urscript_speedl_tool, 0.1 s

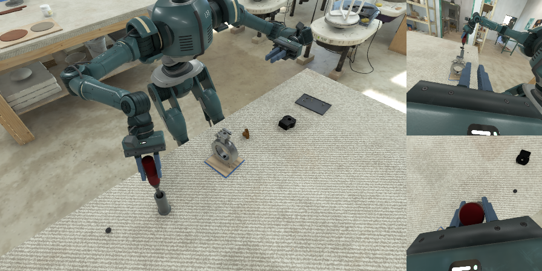R -181 598 415, 9 87 -48, -98 0 -19, 35. L 238 519 892, -78 9 -62, -63 0 78, 16. Base. Camera 836, -4 73 69, 100 5 0

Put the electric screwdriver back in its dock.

speedl(in_tool([-0.069, 0.004, 0.103, 0.00, 0.00, 0.00]), a=5) # right
rq_move(254) # right
speedl(in_tool([0.000, 0.000, 0.000, 0.00, 0.00, 0.00]), a=5) # left
rq_move(218) # left
set_base([0.000, 0.000, 0.00])
